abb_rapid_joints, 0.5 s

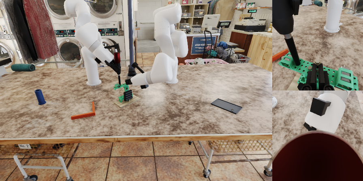R joints 25 -21 -3 144 51 50 82, 395 -76 245, 2 66 -75, 100 -4 0, 29. L joints -132 -24 147 124 76 91 -149, 380 -3 142, -47 -81 -34, -86 51 0, 3. Camera 1271 55 525, -89 -2 -45, 0 100 -3
T_ROB_R: MoveAbsJ [24.6,-20.8,-2.7,144.1,50.9,50.1,82.4], vmax, fine, tool0;
T_ROB_R: g_MoveTo 29.5;
T_ROB_L: MoveAbsJ [-131.6,-24.4,147.2,124.1,76.3,90.8,-148.6], vmax, fine, tool0;
T_ROB_L: g_MoveTo 2.8;

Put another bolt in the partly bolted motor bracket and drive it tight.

T_ROB_R: MoveAbsJ [24.7,-20.6,-2.5,144.7,51.1,49.3,82.0], vmax, fine, tool0;
T_ROB_R: g_MoveTo 0.0;
T_ROB_L: MoveAbsJ [-131.5,-24.7,147.1,124.3,76.3,90.6,-149.0], vmax, fine, tool0;
T_ROB_L: g_MoveTo 0.0;
